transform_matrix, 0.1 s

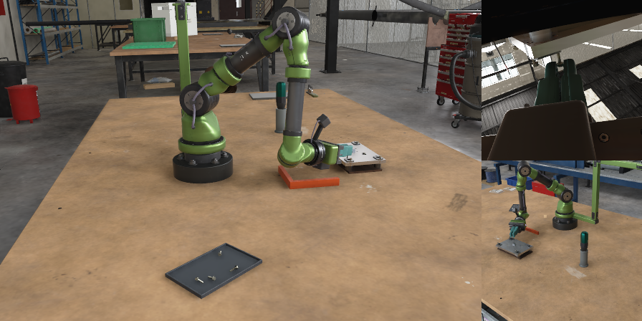R 395 -67 822, 86 49 -16, -50 87 0, 6. Camera -70 -1216 1199, 14 94 -32, 99 -15 -2
matrix: -0.139 -0.498 0.856 0.395 -0.080 0.867 0.492 -0.067 -0.987 -0.001 -0.160 0.822; gripper: 0.006

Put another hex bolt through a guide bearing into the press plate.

matrix: -0.139 -0.498 0.856 0.396 -0.081 0.867 0.491 -0.068 -0.987 -0.001 -0.161 0.820; gripper: 0.004
